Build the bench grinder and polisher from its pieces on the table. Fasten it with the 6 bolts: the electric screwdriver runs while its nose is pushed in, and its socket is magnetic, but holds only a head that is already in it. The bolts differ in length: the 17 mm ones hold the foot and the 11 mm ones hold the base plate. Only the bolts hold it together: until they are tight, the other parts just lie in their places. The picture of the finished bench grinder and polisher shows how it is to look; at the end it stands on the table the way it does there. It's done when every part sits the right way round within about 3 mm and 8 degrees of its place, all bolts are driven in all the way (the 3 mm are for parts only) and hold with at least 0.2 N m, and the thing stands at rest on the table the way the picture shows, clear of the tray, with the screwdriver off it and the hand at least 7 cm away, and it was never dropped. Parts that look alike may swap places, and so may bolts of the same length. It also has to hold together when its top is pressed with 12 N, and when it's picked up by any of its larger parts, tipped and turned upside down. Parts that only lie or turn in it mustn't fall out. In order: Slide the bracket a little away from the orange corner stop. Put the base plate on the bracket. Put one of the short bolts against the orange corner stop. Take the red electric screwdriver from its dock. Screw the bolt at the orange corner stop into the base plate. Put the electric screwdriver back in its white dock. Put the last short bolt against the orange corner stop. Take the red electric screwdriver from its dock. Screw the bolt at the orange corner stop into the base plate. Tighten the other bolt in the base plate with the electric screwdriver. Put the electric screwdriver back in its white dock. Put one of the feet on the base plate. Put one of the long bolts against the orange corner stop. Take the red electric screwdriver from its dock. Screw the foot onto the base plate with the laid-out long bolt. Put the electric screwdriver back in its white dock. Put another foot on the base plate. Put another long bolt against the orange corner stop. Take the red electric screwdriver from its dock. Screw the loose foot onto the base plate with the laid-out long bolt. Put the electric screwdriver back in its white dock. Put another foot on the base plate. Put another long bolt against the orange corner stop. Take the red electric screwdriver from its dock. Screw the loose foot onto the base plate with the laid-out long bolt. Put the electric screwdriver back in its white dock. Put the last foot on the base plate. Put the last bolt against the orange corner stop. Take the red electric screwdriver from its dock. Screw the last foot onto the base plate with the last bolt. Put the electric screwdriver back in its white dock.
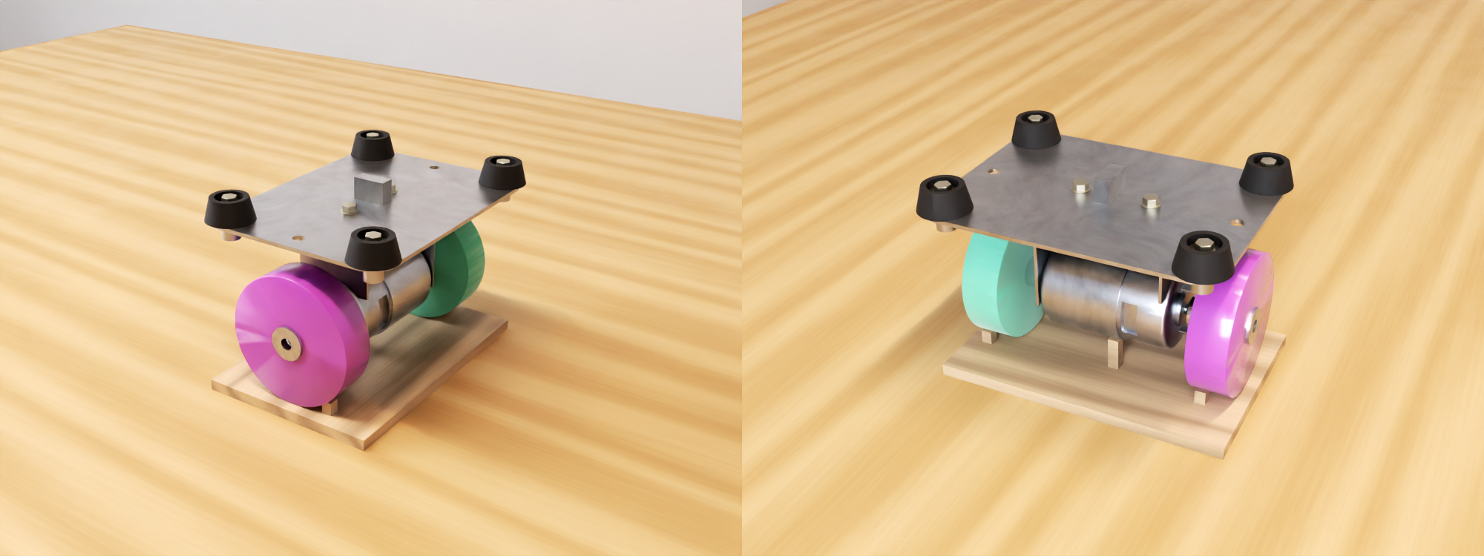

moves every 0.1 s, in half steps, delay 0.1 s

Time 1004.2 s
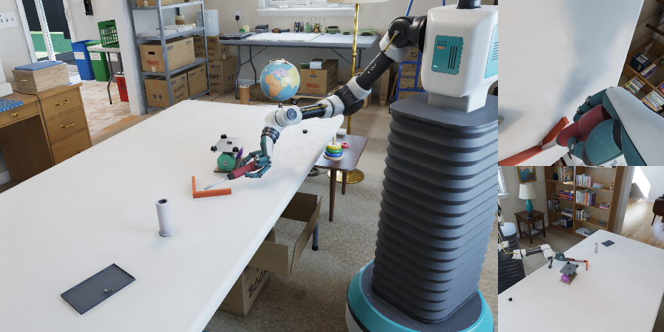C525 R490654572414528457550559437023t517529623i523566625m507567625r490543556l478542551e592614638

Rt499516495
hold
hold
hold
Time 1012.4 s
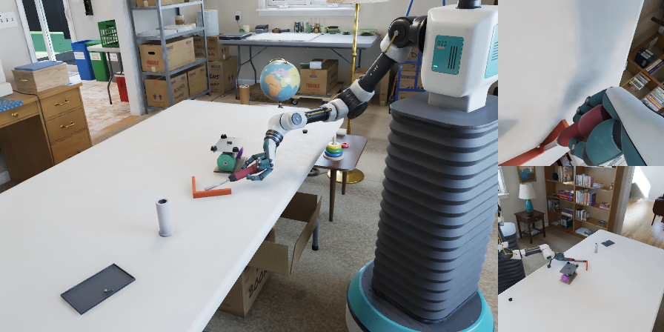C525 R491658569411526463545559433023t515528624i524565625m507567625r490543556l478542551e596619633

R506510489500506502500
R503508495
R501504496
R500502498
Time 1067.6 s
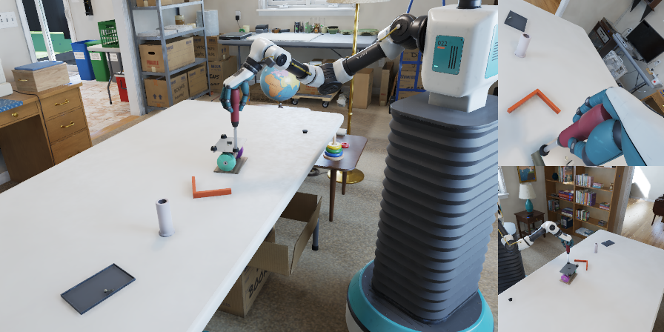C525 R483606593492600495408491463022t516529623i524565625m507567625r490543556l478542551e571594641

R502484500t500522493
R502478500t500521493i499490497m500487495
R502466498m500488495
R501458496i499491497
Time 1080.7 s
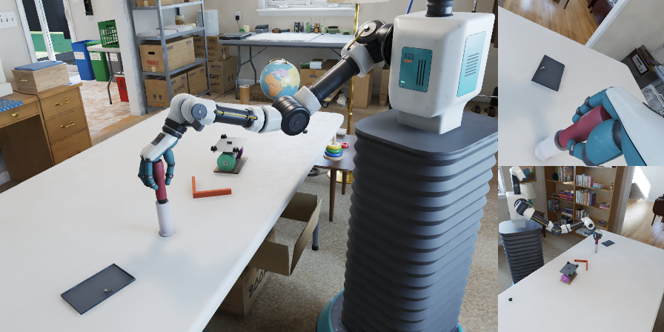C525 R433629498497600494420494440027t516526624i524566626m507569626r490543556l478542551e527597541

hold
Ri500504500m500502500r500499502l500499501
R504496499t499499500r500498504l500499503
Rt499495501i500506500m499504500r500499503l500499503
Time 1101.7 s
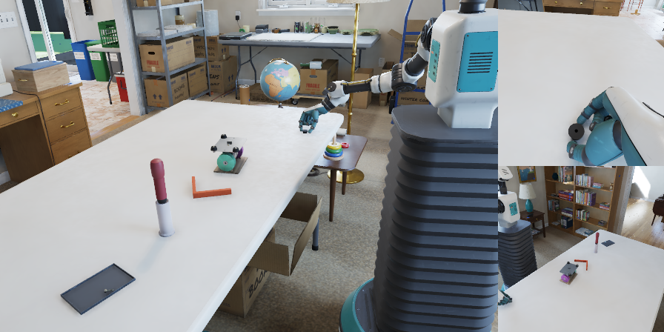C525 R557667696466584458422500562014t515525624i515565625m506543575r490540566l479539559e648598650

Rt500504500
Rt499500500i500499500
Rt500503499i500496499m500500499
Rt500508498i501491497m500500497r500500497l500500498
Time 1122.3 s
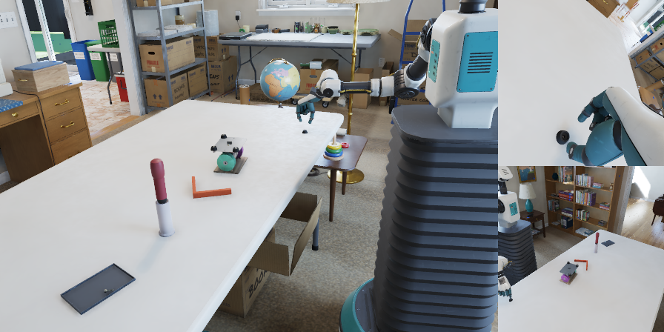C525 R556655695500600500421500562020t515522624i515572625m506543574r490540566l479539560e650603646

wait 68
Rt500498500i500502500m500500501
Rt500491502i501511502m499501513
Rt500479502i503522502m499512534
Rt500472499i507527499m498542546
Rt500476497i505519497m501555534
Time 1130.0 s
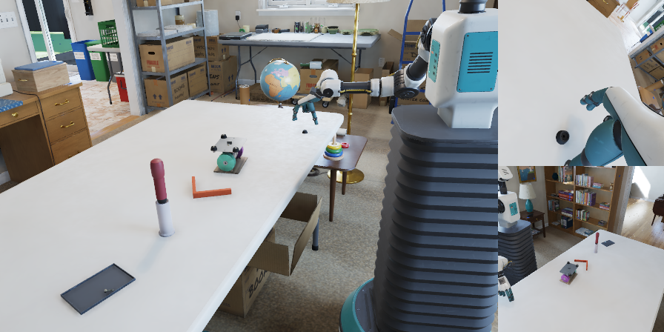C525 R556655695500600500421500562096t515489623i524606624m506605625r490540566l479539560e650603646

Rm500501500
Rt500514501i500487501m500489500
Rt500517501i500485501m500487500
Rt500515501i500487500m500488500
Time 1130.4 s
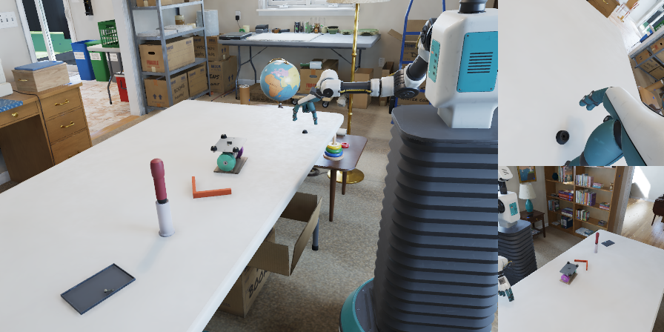C525 R556655695500600500421500562080t515500624i524594626m506597625r490540566l479539560e650603646

Rt500513500i500489500m500488500
Rt500515500i500488500m500488500
Rt500513500i500488500m500488500
Rt500511500i500488500m500488500
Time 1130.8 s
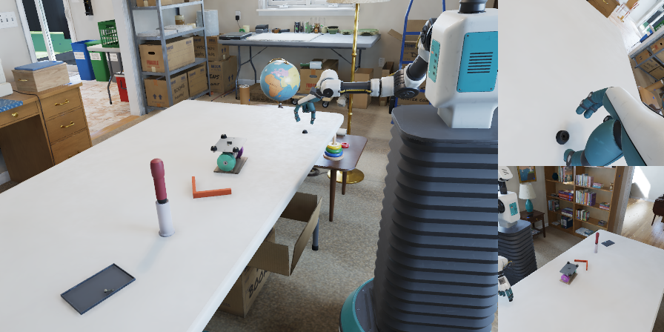C525 R556655695500600500421500562048t515517624i524579625m506582625r490540566l479539560e650603646

Rt500503500i500495500m500488500
Rt500502500i500495500m500495500
Rt500502500i500497500m500496500
Rt500506499i500496499m500498499
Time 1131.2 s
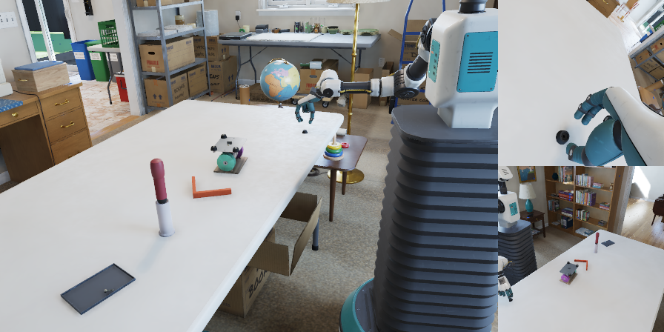C525 R556655695500600500421500562035t515522624i524571625m506572625r490540566l479539560e650603646

Rt501516496i499492498m500493498r500500498l500500497
Rt502522494i499489498m499490497r500500497l501500497
Rt500495501i500502501m500501501r500500501l500500501
Rl500500502
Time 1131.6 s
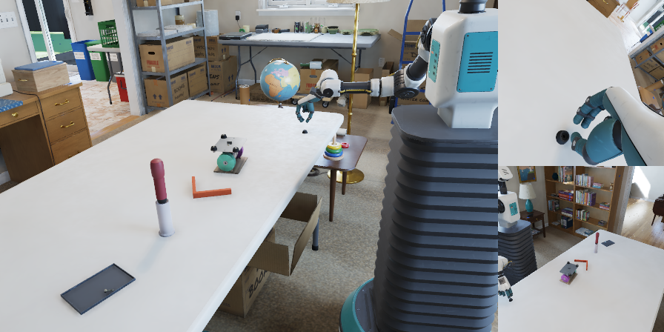C525 R556655695500600500421500562011t516538621i523563624m506564623r490540564l479539558e650603646

hold
hold
hold
hold
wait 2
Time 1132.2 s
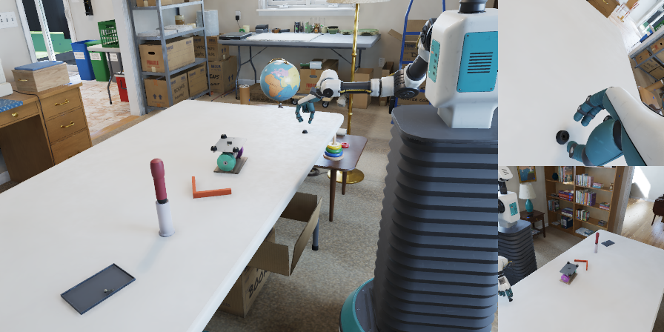C525 R556655695500600500421500562031t515524624i523569625m506569625r490540566l479539559e650603646

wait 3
R500502498
R500510498
R498522498
R498528498502500500500
R501530496
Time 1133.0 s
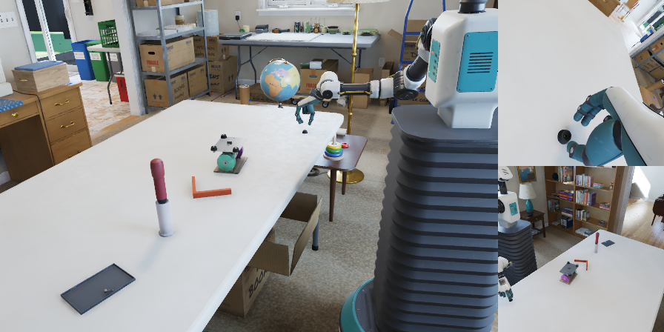C525 R556658695500600500421500562031t515524624i523569625m506569625r490540566l479539559e648606644

R501528496
R501524496
R500520498
R500512498
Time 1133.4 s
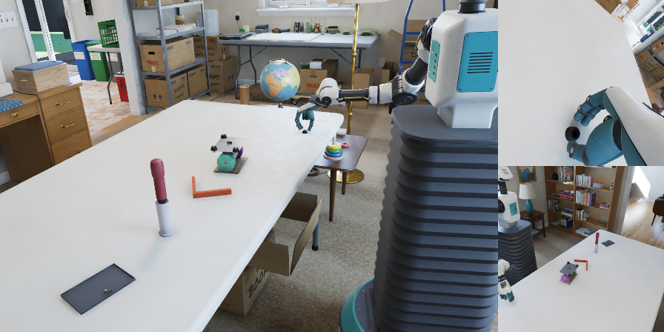C525 R556665695500600501421499562031t515524624i523569625m506569625r490540566l479539559e646609641

R500508498
hold
hold
hold
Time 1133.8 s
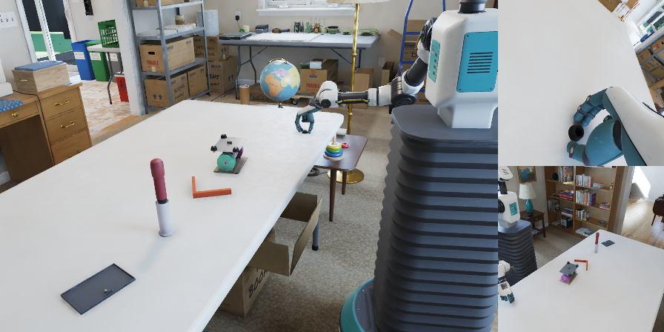C525 R556667695500600501421499562031t515524624i523569625m506569625r490540566l479539559e646609640

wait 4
Rt500504500i500497500m500497500
Rt500507500i500493500m500494500
Rt500505499i500498499m500498499r500500499
Rt500508498i500496499m500497499r500500497l500500497
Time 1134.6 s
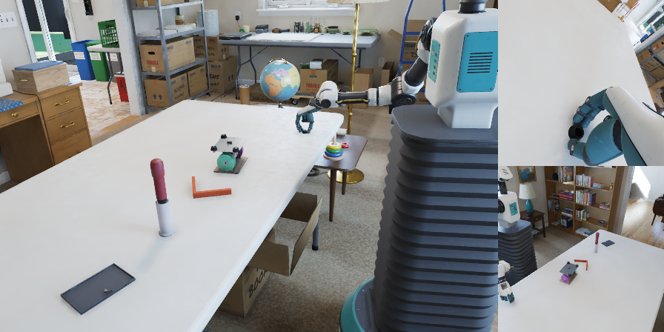C525 R556667695500600501421499562021t515529624i523564625m506565625r490540566l479539559e646609640

Rt500508498i500497499m500497499l501500497
Rr500500497
Rt500504500r500500497l501501498
Rm500497499l500500498
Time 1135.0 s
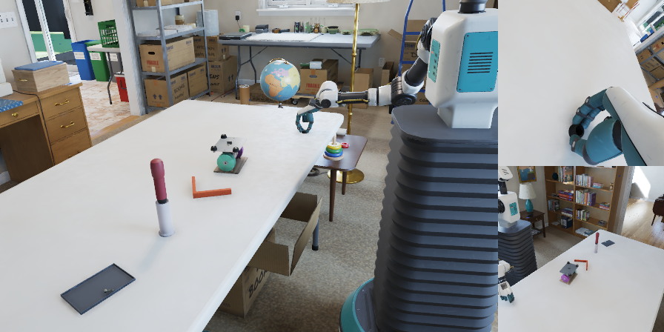C525 R556667695500600501421499562015t515533623i523563624m506564624r490540562l479540556e646609640

Rt500504499i500498500r500500497l500500498
Rt500505499m500496500l500500498
Ri500497500r500501497l500501498
Rm500496499l500501498
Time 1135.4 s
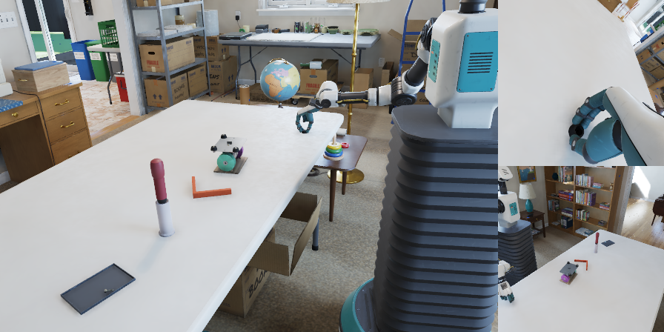C525 R556666695500600501421499562015t515533624i524562625m507564625r490540559l479540553e646609640

Rt500506498i499497499m500495498r500501498l500501498
Rt501507498r500501498
Rl500501499
Rr499501499
Rt500507498r499502499
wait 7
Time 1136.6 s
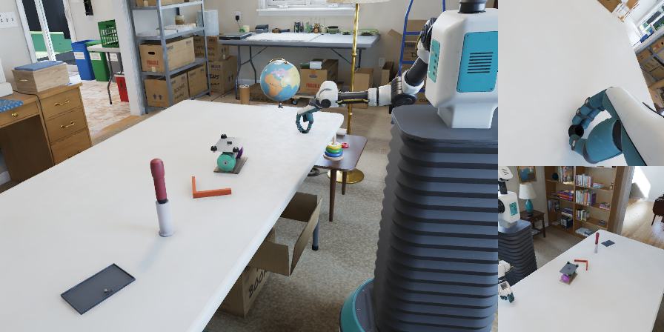C525 R556666695500600501421499562014t516533624i524562625m507564625r490543556l478542551e646609640

hold
hold
Ri500498500
hold
hold
Rm499494498
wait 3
R500494498
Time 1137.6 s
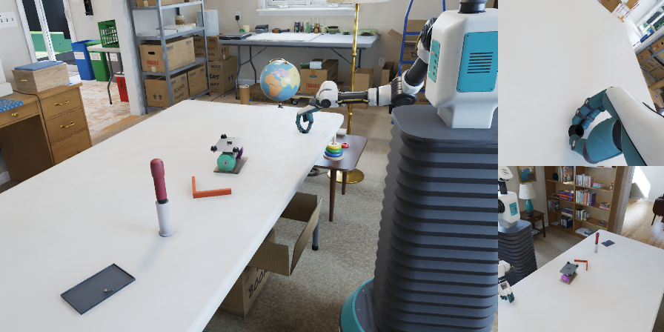C525 R556666695500600501421499562014t515533624i524562625m506564625r490543556l478542551e646609640

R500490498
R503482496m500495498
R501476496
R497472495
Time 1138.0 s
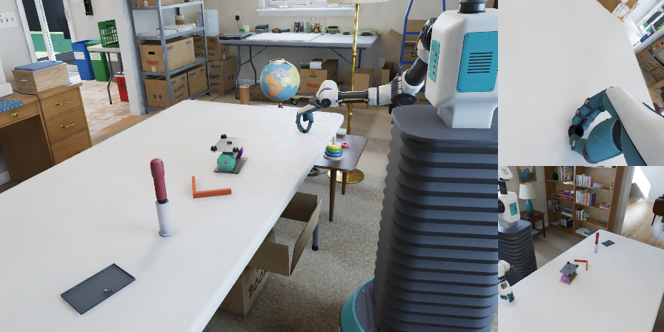C525 R556665695500600501421499562014t516533624i524562625m506563625r490543556l478542551e647608641

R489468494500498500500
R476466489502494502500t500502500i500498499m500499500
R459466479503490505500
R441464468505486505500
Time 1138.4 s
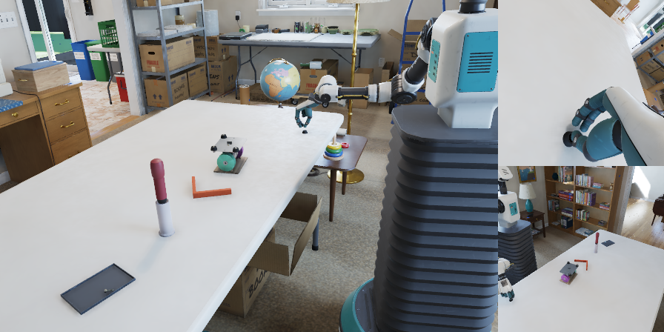C525 R552659693499600501420498559004t516540622i523559624m506559623r490543556l478542551e644608642

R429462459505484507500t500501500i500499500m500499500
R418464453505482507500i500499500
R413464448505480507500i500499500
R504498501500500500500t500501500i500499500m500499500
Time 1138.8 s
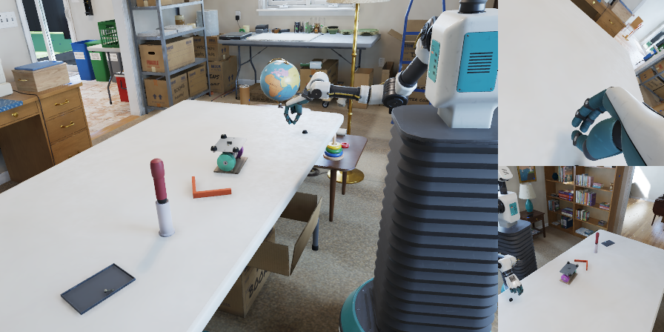C525 R537652685494600504413492549002t516541622i523558624m506558623r490543556l478542551e631611635

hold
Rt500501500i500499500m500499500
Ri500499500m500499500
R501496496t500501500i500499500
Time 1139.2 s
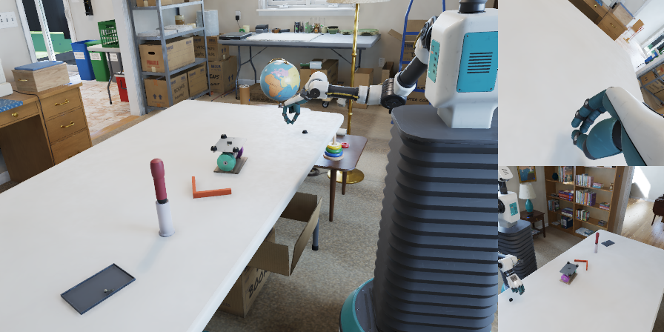C525 R540653687494600504414493551000t516542622i523557624m506557623r490543556l478542551e636610637

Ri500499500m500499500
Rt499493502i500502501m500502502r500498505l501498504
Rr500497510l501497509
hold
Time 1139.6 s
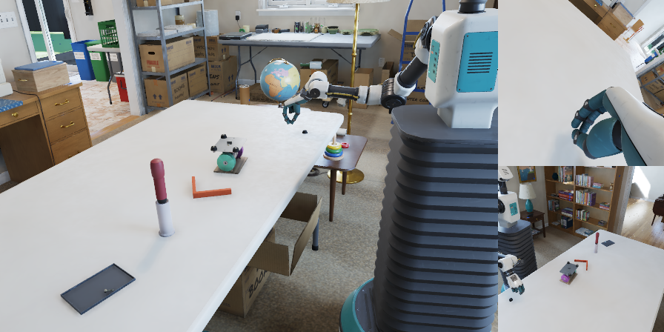C525 R539653686494600504414493551003t515539623i523557625m506557625r490541559l479540553e636610637

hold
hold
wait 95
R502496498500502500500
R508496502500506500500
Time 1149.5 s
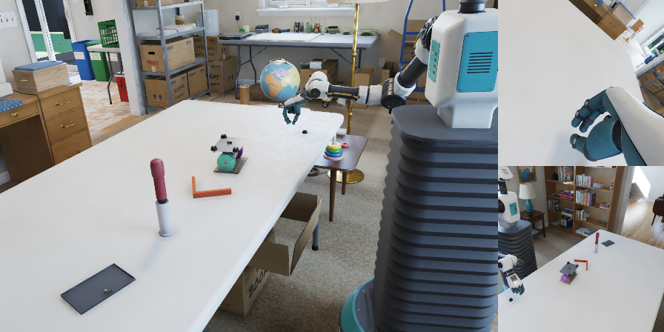C525 R540653687494600504414493551008t515535624i523558625m506558625r490540566l479539560e636610637

R515496505498510498500t500492500i500508500m500508500
R531496510497518495500t500489500i500512500m500512500
R542498517495528495500
R552502523495536495500t500495500
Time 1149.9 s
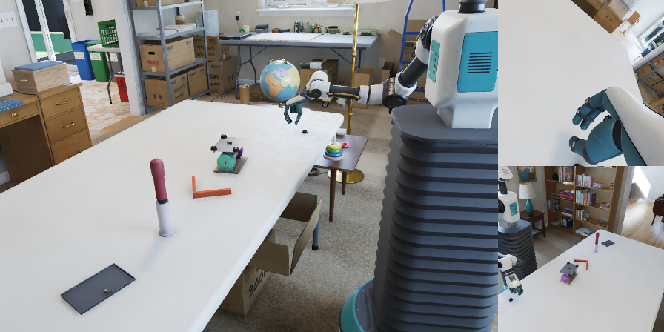C525 R544653688497600503420496560025t515527624i523567625m506567625r490540566l479539560e639610639

R554504523497538495500
R547506520499532496500
R534506513500524498500
R519506508500514498500
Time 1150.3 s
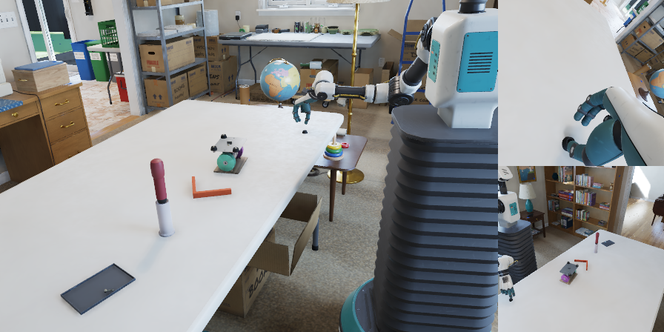C525 R554654693500600500437499577031t515524624i523570625m506570625r490540566l479539560e645609641

R510504502
R502500498
R500498498
hold
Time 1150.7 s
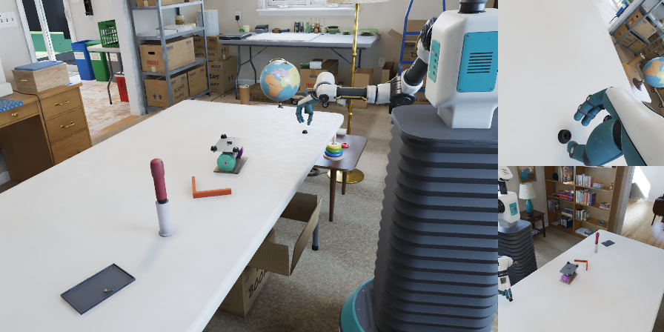C525 R556656694500600500440500580031t515524624i523570625m506570625r490540566l479539560e645609640

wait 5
R500498498
R500502498
R500510498
R500520500
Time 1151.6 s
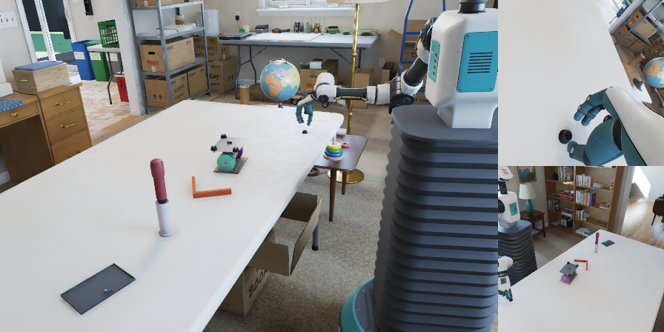C525 R556657694501600500440500580031t515524624i523570625m506570625r490540566l479539560e644609640

R500528500
R500528498
R502524498
R502520498
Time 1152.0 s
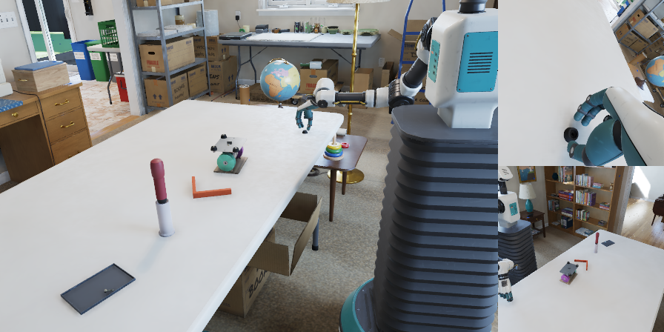C525 R556663694501600500440500580031t515524624i523570625m506570625r490540566l479539560e643612637

R500516498502500502500
R500510498
R500504498
hold
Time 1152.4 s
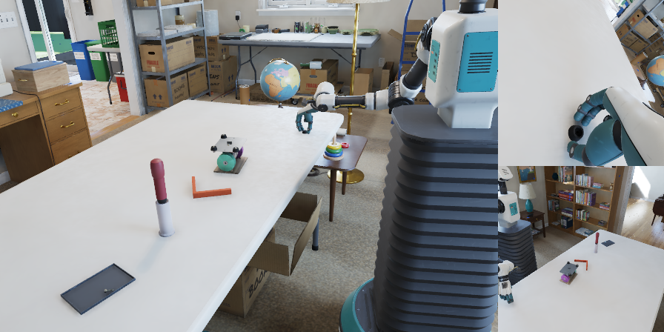C525 R556667694500600501440499580031t515524624i523570625m506570625r490540566l479539560e642613636

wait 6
Rt500507500i500494500m500493500
Rt500511500i500490500m500488500
Ri500490500m500493500
Rt501503499i500499500m500499499l500500499
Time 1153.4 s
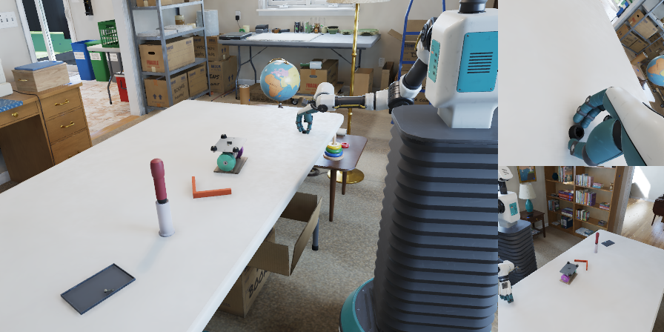C525 R556667694500600501440499580017t515531625i523562625m506563626r490540566l479539560e642613636

Rt501507497i500501499m500498497r500500497l500500498
Rm500496498l501500497
Rt500507498i500498499m500494498r500500497
Rt500505499r500500497l501501497
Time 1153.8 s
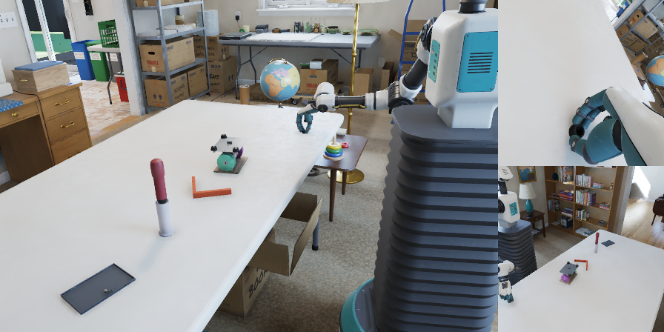C525 R556667695500600501440499580015t516533623i524563624m506564625r490540563l479539557e642613636

Ri499497500
Rr500501497l500500498
Rt500507499i500499500r500501497l500500498
Rl500500498
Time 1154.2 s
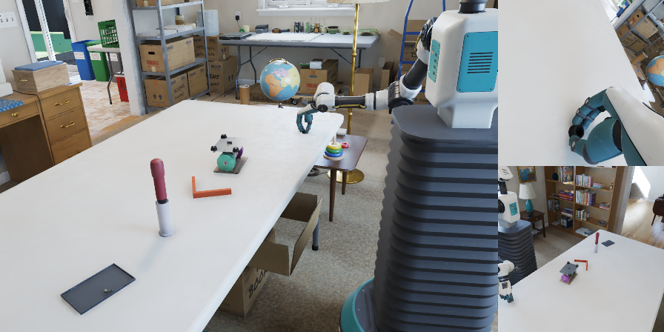C525 R556667694500600501440499580015t515532624i523561625m506563625r490541560l479539554e642613636

Rr500501497l500501498
Rt499507498
Rl500501499
Ri499498500r500501499l500501499
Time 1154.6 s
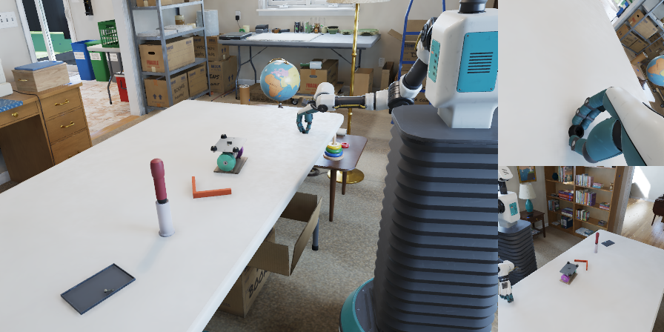C525 R556667694500600501440499580015t515532624i524562625m506563625r490542557l479540552e642613636

hold
Rr500501499l500501499
hold
hold
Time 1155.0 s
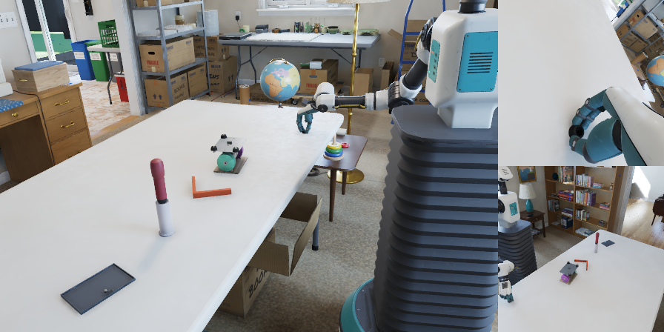C525 R556667694500600501440499580015t515532624i523561625m506563625r490543556l478542551e642613636

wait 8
R502496498
R502492498
R502488498
R500482498
R498476498
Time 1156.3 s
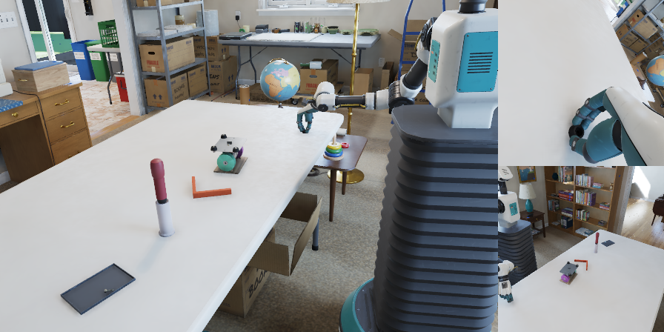C525 R556665695500600501440499580015t515532624i523561625m506563625r490543556l478542551e643612637

R495472495
R487468491500496500500m500495499
R473466484500492502500
R458464477502486502500
